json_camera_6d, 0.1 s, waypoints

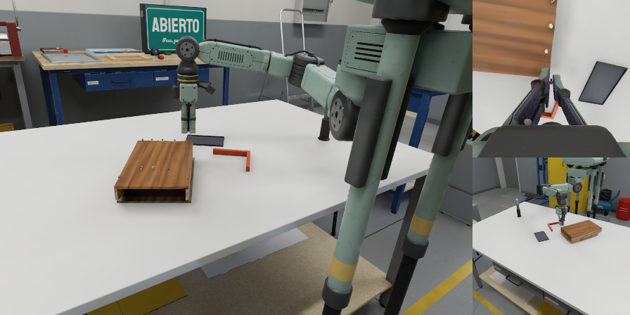R -156 -98 1071, -5 91 41, -19 -41 89, 5. Base. Camera 460, 5 -91 -40
{"arm": {"position": [-0.156, -0.098, 1.071], "rotation": [-0.980, 0.031, -0.197, -0.192, -0.408, 0.893], "gripper": 0.005}, "base": [0.000, 0.000, 0.000]}

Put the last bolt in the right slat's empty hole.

{"arm": {"position": [-0.149, -0.097, 1.058], "rotation": [-0.880, 0.146, -0.452, -0.472, -0.378, 0.797], "gripper": 0.007}, "base": [0.000, 0.000, 0.000]}
